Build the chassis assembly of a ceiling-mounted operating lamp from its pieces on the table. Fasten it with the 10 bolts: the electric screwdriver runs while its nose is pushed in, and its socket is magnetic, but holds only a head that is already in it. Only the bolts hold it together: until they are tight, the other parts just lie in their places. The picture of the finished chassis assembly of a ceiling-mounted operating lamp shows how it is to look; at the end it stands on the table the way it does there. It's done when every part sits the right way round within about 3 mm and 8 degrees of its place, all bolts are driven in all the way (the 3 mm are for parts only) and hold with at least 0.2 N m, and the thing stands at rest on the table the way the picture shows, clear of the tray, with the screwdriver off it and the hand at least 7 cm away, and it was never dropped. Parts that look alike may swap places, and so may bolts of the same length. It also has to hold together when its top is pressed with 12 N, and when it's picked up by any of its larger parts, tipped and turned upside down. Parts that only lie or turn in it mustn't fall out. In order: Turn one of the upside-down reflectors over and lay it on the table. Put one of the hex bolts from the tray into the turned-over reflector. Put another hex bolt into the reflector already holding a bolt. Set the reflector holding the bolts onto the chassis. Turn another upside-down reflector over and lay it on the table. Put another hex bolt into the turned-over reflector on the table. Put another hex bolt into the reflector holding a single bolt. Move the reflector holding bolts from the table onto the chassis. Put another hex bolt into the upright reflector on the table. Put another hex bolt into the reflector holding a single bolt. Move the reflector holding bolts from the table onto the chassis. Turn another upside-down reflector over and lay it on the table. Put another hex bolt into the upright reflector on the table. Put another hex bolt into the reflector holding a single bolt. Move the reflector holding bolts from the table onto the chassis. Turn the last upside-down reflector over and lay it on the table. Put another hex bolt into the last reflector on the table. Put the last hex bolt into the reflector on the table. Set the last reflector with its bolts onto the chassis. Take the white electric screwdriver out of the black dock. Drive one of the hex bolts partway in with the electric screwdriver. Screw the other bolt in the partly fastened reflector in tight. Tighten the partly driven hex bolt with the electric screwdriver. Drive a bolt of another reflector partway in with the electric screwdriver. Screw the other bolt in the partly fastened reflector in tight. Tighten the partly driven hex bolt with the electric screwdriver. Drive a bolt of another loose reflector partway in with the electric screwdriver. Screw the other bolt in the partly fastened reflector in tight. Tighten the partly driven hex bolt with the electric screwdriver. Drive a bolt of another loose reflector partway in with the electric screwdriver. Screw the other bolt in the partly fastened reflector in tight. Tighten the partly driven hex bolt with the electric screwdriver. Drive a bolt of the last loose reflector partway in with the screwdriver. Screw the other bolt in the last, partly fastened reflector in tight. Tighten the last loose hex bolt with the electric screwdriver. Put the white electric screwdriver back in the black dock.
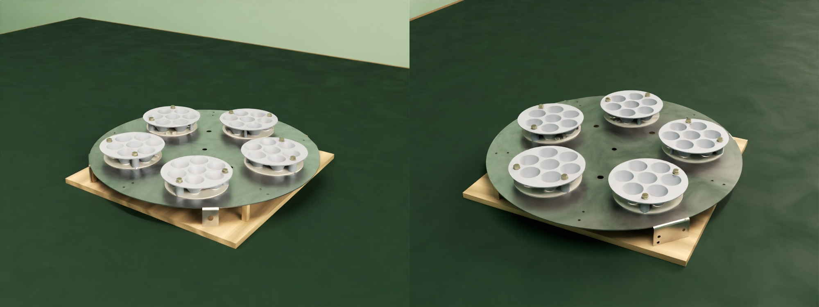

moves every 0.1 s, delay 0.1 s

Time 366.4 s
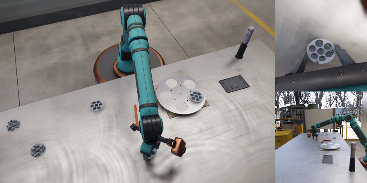C551 R517757369501600500537500593074

hold
hold
hold
hold
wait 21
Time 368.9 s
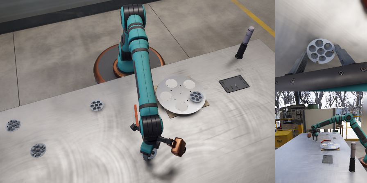C551 R517757369501600500537500593074

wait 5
R500493501
R500486501
R501476503500501500500
R503468506500503500500
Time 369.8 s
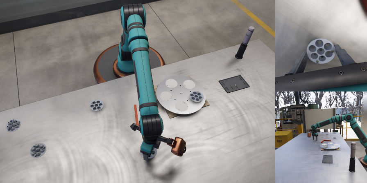C551 R517754369501600500537500593074

R511466515500509500500
R519469526500515500500
R525478536500519500500
R527487540500521500500
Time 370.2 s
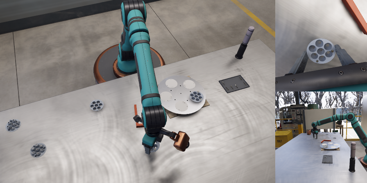C551 R522744375501600500548500588074

R528493541500521500500
R528495540500522500500
R528495540500522499500
R528494540499522499500
